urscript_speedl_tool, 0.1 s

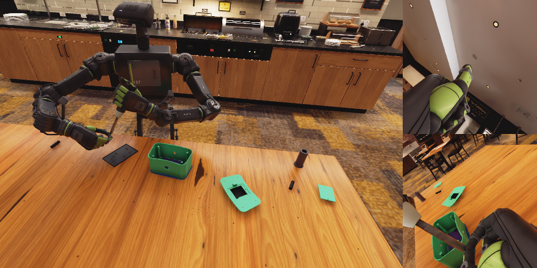R -344 530 684, 63 47 62, 64 14 -75, 0, tips 18 39 106, 19 51 108, 7 45 63, -10 43 56, -22 42 51. L -311 346 765, -82 -35 45, 22 53 82, 0, tips 54 -100 78, 22 -41 75, 6 -35 72, -11 -33 71, -28 -43 77. Base. Camera 748, 3 59 80, 100 -5 0

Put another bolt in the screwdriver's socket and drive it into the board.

speedl(in_tool([0.006, 0.005, 0.009, 0.04, 0.47, -0.23]), a=5) # right
rq_move(255) # right
set_thumb([0.000, 0.000, 0.000]) # right
set_index([0.000, 0.000, 0.000]) # right
set_middle([0.000, 0.000, 0.000]) # right
set_ring([0.000, 0.000, 0.000]) # right
set_little([0.000, 0.000, 0.000]) # right
speedl(in_tool([0.000, 0.000, 0.000, 0.00, 0.00, 0.00]), a=5) # left
rq_move(255) # left
set_thumb([0.000, 0.000, 0.000]) # left
set_index([0.000, 0.000, 0.000]) # left
set_middle([0.000, 0.000, 0.000]) # left
set_ring([0.000, 0.000, 0.000]) # left
set_little([0.000, 0.000, 0.000]) # left
set_base([0.000, 0.000, 0.00])
